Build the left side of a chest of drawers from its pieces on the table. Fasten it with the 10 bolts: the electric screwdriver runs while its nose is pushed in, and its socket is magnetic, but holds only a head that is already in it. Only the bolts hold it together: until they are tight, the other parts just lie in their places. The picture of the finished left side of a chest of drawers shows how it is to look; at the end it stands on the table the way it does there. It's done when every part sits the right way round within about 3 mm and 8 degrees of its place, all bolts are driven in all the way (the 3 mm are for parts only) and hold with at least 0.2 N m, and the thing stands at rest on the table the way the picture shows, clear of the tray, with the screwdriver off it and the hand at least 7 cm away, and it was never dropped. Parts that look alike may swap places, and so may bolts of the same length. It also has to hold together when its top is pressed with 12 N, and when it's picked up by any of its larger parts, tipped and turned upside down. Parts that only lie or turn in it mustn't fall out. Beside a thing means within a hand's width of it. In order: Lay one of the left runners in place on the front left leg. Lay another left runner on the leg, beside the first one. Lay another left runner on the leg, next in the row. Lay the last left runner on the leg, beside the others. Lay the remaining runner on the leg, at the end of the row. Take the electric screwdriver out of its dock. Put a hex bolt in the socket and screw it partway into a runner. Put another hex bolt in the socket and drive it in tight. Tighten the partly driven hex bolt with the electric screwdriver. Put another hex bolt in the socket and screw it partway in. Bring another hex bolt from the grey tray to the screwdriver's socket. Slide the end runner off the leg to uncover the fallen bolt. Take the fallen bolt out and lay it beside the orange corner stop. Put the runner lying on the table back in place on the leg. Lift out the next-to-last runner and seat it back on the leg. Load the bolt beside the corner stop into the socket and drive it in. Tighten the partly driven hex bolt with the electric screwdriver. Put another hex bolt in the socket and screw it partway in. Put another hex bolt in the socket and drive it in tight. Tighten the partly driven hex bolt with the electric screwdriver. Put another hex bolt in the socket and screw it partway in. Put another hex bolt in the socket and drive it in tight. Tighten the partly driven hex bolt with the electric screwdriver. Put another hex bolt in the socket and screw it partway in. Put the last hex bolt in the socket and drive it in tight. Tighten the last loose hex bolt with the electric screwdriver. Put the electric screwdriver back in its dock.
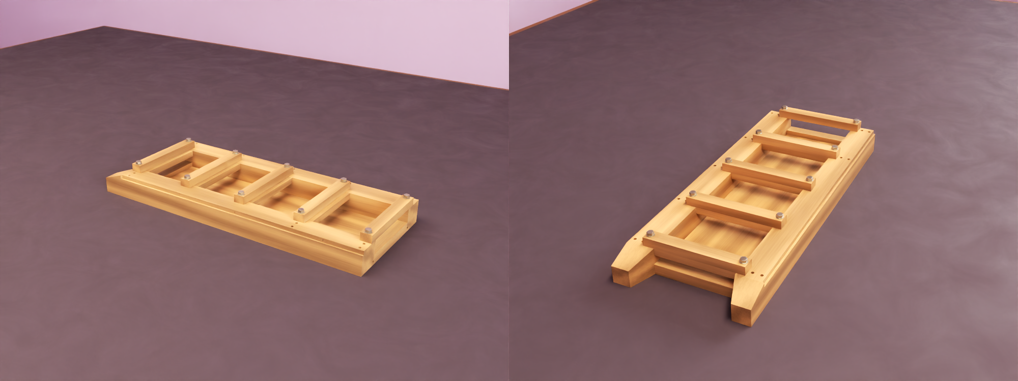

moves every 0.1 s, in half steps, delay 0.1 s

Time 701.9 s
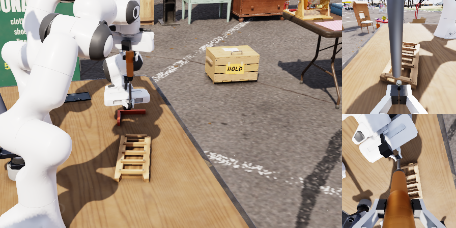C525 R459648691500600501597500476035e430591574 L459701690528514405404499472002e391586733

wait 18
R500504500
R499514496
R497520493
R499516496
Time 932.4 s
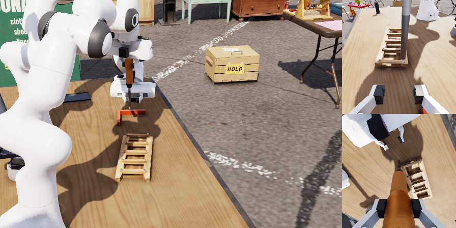C525 R458656687501600501592500461034e429586569 L461700706502540409400499497041e386584734

R496546434 L513486578565500500500
R496548436 L513486580565500500500
R498546449 L511488582565500502500
R501538464500500500500 L508488583567500503500
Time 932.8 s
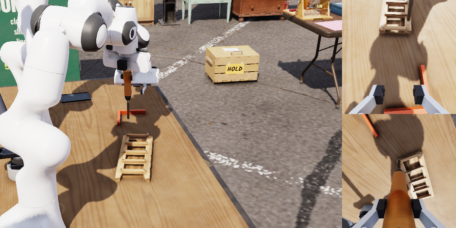C525 R458666673501600502592500461034e427580561 L464697723502577436400500497041e382575719

R500532480 L508486585567500501500
R499522494 L509484581565502500500
R498514500 L509486571557502501500
R500508500 L507490556547502501500
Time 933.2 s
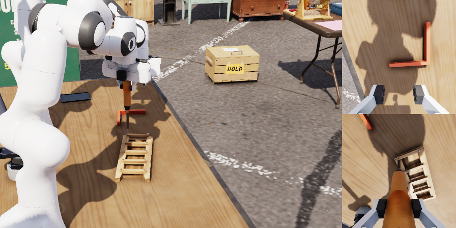C525 R458673670500600502592500461034e427580561 L465693741501597478400500497041e379572712

L505494540535500501500
L504498523522500500500
hold
L500500502
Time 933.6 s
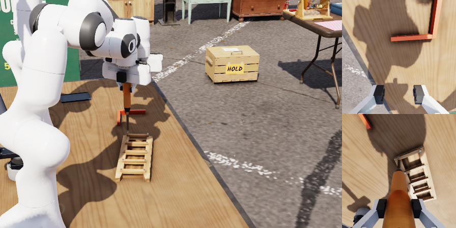C525 R458674670500600502592500461034e427580561 L466692748500600499400500497041e379572711

hold
L500500500
hold
hold
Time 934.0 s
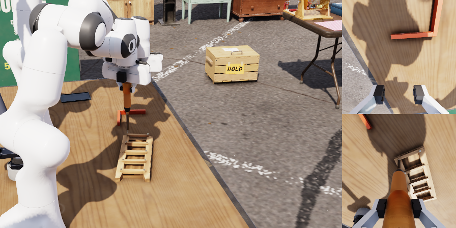C525 R458674670500600502592500461034e427580561 L466692748500600499400500497041e379572711

hold
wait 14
R500500500
R498502502
R498504502
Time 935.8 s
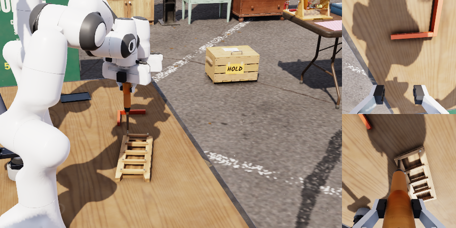C525 R458674670500600502592500461034e427580561 L466692748500600499400500497041e379572711

hold
R500500500
R500502500
R500504500
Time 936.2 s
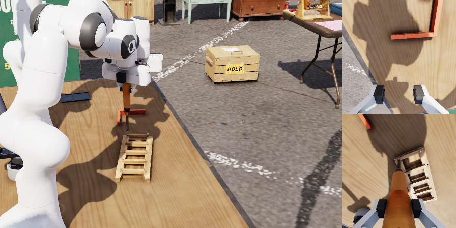C525 R457675670501600502592500461034e427580561 L466692748500600499400500497041e379572711

R500506500
hold
hold
hold
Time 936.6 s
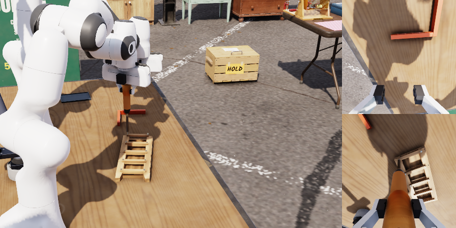C525 R457676670500600502592500461034e428581562 L466692748500600499400500497041e379572711

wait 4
R500500498
R500502498
R500504498
R500506500
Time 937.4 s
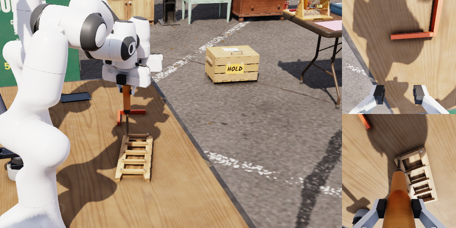C525 R457676670501600502592500461034e428581562 L466692748500600499400500497041e379572711

R500508500
R500512500
R500516498
R500518498
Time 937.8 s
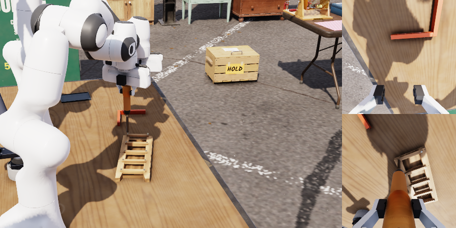C525 R457677670501600502592500461034e428581562 L466692748500600499400500497041e379572711

R498518498
hold
hold
R500512498
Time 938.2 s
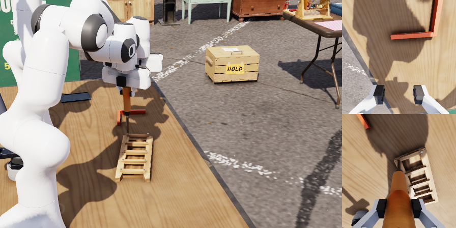C525 R457678670501600501592500461034e428581562 L466692748500600499400500497041e379572711

hold
hold
hold
hold
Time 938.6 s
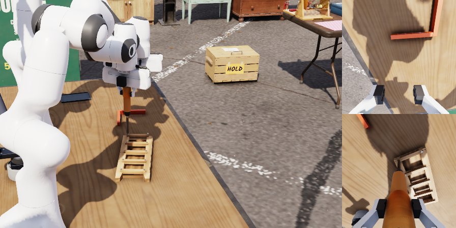C525 R457678670500600501592500461034e428581563 L466692748500600499400500497041e379572711

hold
hold
R498512498
hold
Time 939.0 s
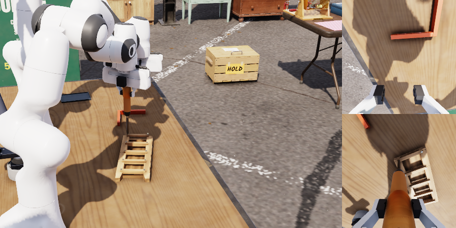C525 R457679670501600501592500461034e428581563 L466692748500600499400500497041e379572711

hold
hold
hold
hold
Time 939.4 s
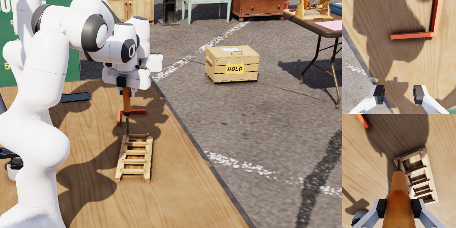C525 R457679670501600501592500461034e428581563 L466692748500600499400500497041e379572711

hold
hold
hold
R500510500
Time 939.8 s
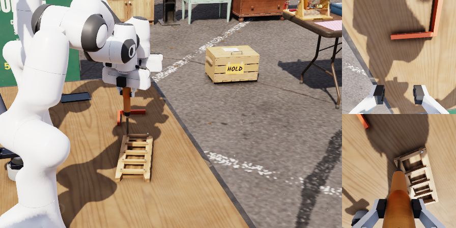C525 R457679670501600501592500461034e428581563 L466692748500600499400500497041e379572711

hold
hold
hold
R498510498
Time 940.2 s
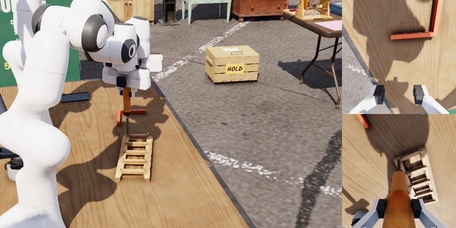C525 R457679670501600501592500461034e428582563 L466692748500600499400500497041e379572711

hold
R500510498
hold
hold
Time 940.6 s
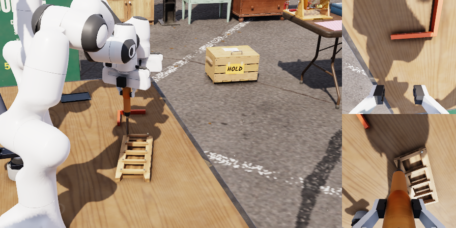C525 R457679670500600501592500461034e428581563 L466692748500600499400500497041e379572711

hold
R498512500
hold
hold
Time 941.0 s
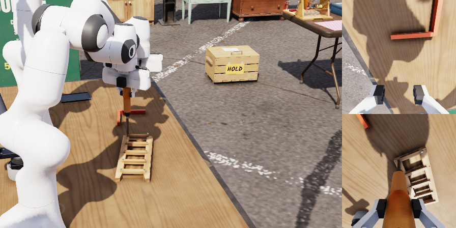C525 R457679670501600501592500461034e428582563 L466692748500600499400500497041e379572711

R500510498502500500500
hold
hold
hold
